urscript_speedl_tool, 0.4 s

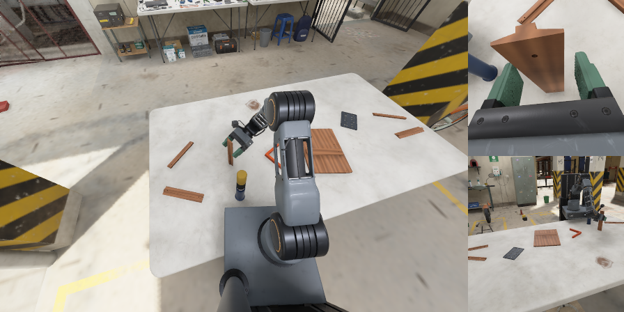R -18 605 437, -72 44 -53, -59 0 80, 70. Base. Camera 733, 0 83 55, 100 0 0

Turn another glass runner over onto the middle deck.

speedl(in_tool([-0.054, 0.001, 0.010, 0.00, 0.65, 0.00]), a=5)
rq_move(94)
set_base([0.000, 0.000, 0.000])
